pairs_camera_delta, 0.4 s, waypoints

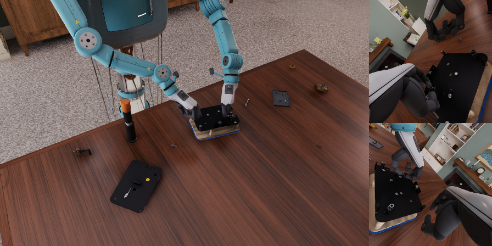R 25 -17 1190, 13 75 65, 79 32 -52, 6, tips 18 32 106, 18 63 108, 7 43 74. L 176 -41 1252, 4 73 69, 13 -69 72, 5, tips 18 -32 107, 18 -60 108, 6 -44 67. Base. Camera 1698, 0 -70 -72

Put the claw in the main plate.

R: position x=+0 y=+0 z=+0 grip=+1 thumb thumb_x=+0 thumb_y=+0 thumb_z=+0 index index_x=+0 index_y=+0 index_z=+0 middle middle_x=+0 middle_y=+0 middle_z=+0 | L: position x=+0 y=+11 z=+12 rotation rx=+0.0 ry=+0.0 rz=-0.1 grip=-5 thumb thumb_x=+0 thumb_y=-3 thumb_z=-2 index index_x=+1 index_y=+5 index_z=-2 middle middle_x=+0 middle_y=+0 middle_z=+0 | base forward=+0 left=+0 turn_left=+0.0
